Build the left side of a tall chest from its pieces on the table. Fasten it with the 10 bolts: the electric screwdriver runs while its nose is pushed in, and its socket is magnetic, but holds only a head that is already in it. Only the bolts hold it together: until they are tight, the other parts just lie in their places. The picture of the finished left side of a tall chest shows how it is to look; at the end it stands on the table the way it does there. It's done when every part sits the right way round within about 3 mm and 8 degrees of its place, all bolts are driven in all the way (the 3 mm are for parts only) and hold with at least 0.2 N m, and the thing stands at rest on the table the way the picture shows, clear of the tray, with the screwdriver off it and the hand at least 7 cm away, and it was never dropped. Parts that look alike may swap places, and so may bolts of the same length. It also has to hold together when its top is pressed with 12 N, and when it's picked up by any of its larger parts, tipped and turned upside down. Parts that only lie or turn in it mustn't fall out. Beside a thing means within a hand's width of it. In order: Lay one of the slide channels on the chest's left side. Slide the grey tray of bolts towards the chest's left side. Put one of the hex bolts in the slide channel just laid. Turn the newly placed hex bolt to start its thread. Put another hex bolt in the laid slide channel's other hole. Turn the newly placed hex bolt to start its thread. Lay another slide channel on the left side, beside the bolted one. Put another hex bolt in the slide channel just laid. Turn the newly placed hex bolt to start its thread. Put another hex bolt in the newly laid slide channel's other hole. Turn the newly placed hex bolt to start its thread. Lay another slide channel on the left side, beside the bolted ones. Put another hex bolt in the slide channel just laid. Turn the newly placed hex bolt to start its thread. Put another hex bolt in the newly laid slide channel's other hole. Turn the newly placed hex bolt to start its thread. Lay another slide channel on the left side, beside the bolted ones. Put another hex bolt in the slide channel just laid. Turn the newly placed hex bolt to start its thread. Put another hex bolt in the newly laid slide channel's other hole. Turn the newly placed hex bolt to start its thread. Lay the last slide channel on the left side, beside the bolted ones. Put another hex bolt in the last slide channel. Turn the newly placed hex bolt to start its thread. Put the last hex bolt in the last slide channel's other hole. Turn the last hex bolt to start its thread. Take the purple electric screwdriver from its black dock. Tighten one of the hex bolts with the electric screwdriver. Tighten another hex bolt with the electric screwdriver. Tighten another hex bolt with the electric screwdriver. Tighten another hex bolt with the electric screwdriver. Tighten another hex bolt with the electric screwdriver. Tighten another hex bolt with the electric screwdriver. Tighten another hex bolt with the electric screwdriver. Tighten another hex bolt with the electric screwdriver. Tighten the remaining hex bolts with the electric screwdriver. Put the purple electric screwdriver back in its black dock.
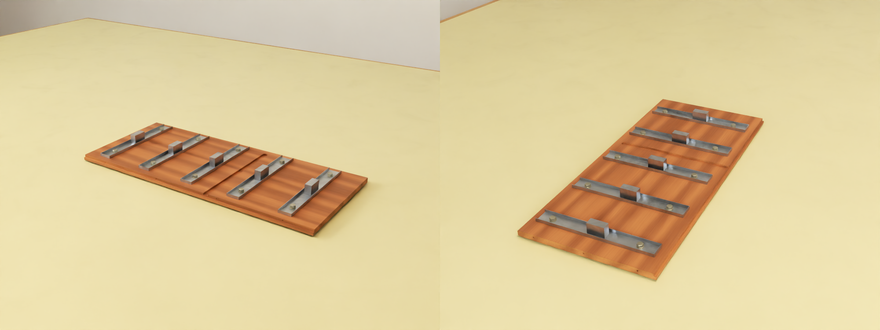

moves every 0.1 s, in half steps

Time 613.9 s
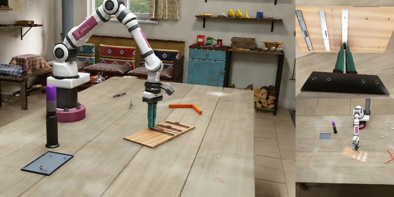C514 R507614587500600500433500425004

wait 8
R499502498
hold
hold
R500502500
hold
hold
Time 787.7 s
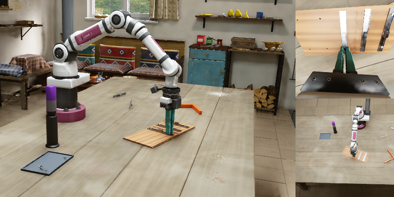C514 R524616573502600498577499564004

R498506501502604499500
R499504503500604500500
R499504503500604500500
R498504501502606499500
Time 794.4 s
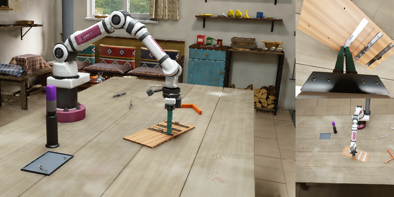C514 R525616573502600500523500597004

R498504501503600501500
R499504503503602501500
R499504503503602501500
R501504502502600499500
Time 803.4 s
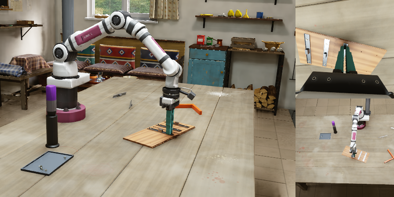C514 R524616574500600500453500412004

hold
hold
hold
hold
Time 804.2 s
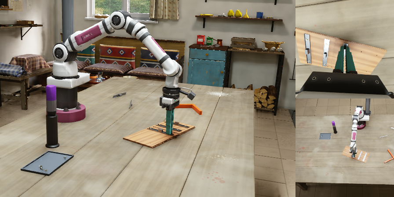C514 R524616574500600500453500412004

hold
hold
hold
hold
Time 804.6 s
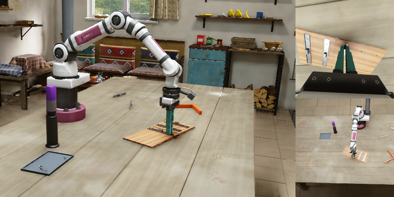C514 R524616574500600500453500412004

hold
hold
hold
hold
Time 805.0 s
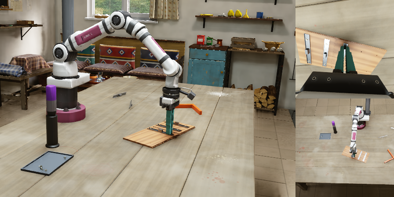C514 R524616574500600500453500412004

hold
hold
hold
hold
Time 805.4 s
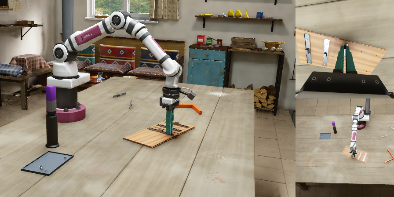C514 R524616574500600500453500412004

hold
hold
hold
hold
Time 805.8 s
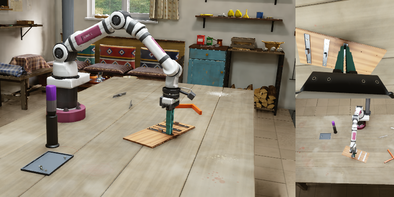C514 R524616574500600500453500412004

hold
hold
hold
hold
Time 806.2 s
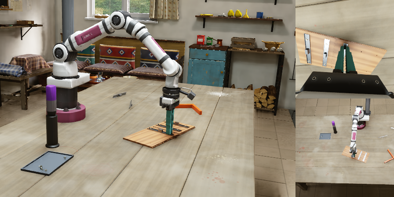C514 R524616574500600500453500412004

hold
hold
hold
hold
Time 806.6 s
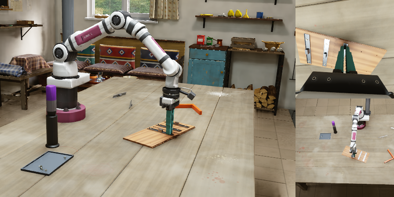C514 R524616574500600500453500412004

hold
hold
hold
hold
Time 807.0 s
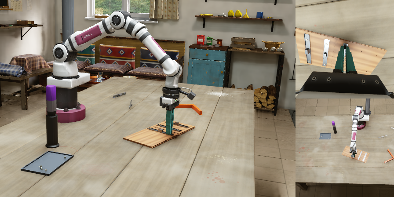C514 R524616574500600500453500412004

hold
hold
hold
hold
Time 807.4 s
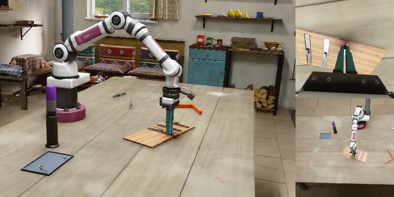C514 R524616574500600500453500412004

hold
hold
hold
R498502501
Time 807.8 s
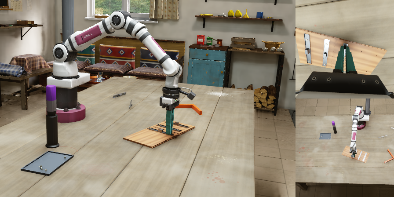C514 R524616574500600500453500412004

hold
R498500501500500500518
R500500500
hold
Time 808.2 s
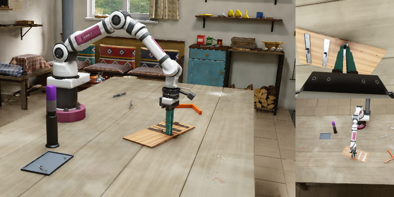C514 R524616574500600500453500412014

hold
hold
R497484508500494500500
R494466519500486500500
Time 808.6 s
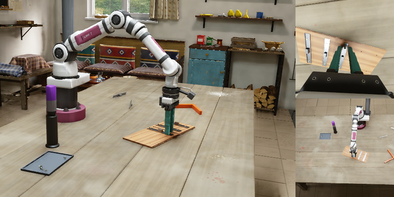C514 R524615574500600500453500412022

R485462541500468500500
R475468566500450500500
R469474585501434502500
R466478593501422502509
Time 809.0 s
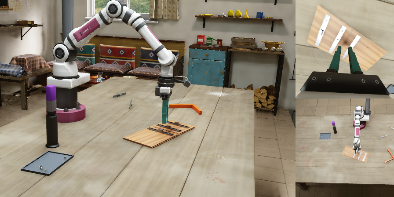C514 R519607588501600499488499401022

R469484594501414502500
R474490594501412502500
R476496590502410504500
R476498586502410504500
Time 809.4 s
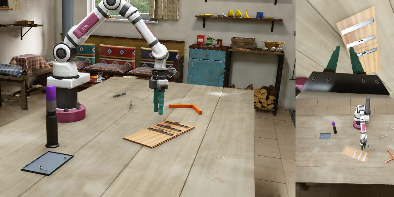C514 R513605607501600499552498415031

R477498583503410501500
R478498581503410501500
R477500579501410502500
R477502579502410504500
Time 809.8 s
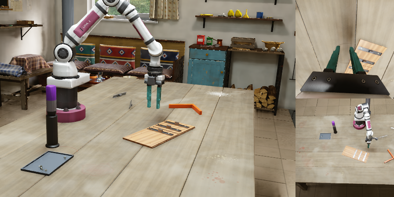C514 R508604625501600499594498466031

R480500580504410503500
R480498580503410501500
R481500581503410501500
R479502582501410502500
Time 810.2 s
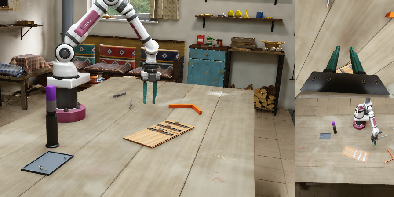C514 R504604642501600500594499533031

R473504583501410502500
R469506585503410501500
R465508590503410501500
R458510591501414502500
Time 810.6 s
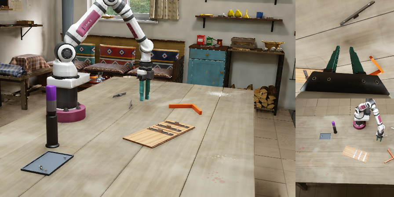C514 R498605661501600500552500585031

R457516584501426502500
R457520575504438503500
R466526557504452503500
R480532535503468501500
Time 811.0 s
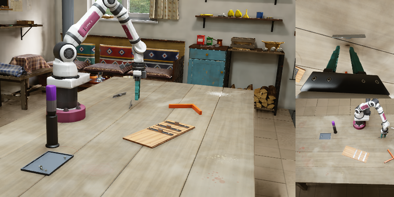C514 R490609677500600500508500600031

R491524518503482501500
hold
hold
R498500501500500500500
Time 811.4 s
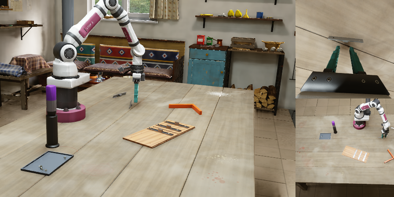C514 R488612679500600501499499600031

hold
hold
hold
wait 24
R500506500
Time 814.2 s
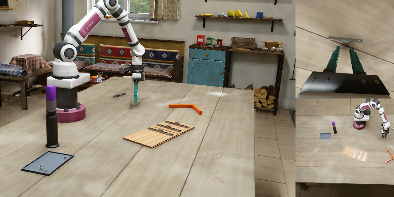C514 R488613679500600500499500600031

R498510501
R498508501500502500500
R498506501
R498510501
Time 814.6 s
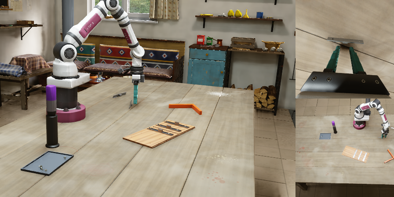C514 R488615679500600500500500600031

R498514501
R494510501
R489504501
R487502500
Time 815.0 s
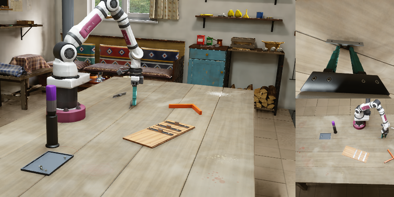C514 R486616679500600500500500600031

R486500498
R487500500
R487500500
R487498500
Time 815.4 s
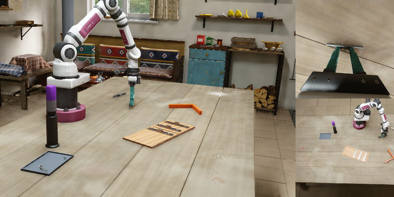C514 R483616679500600500500500600031

R487498500
R487500500
R487500500
R485500501
